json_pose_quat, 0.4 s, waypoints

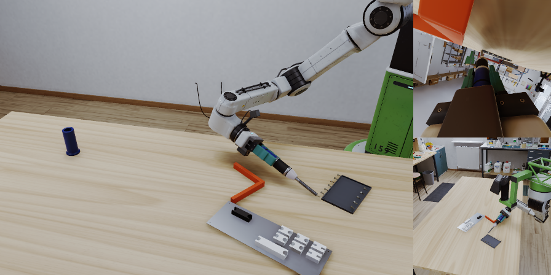R 716 -75 63, -12 94 -31, -83 -26 -49, 33. Base. Camera 1478 479 721, -56 -64 -53, -75 66 0
{"arm": {"position": [0.716, -0.075, 0.063], "rotation": [0.494, -0.727, 0.353, 0.320], "gripper": 0.033}, "base": [0.000, 0.000, 0.000]}

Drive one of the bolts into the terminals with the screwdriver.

{"arm": {"position": [0.726, -0.076, 0.069], "rotation": [0.493, -0.728, 0.353, 0.320], "gripper": 0.015}}
